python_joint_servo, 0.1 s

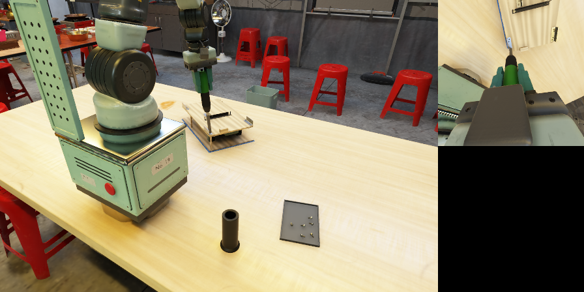R joints 6 14 12 136 -15 27 -39, 332 -18 244, 7 -6 -100, 84 -54 9, 30. Camera -430 -567 579, 72 46 -51, 54 -84 -1
arm.servo_j([0.108, 0.239, 0.209, 2.377, -0.262, 0.480, -0.684])
arm.gripper.move(0.030)

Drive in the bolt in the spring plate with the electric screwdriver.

arm.servo_j([0.064, 0.261, 0.197, 2.341, -0.295, 0.530, -0.631])
arm.gripper.move(0.000)
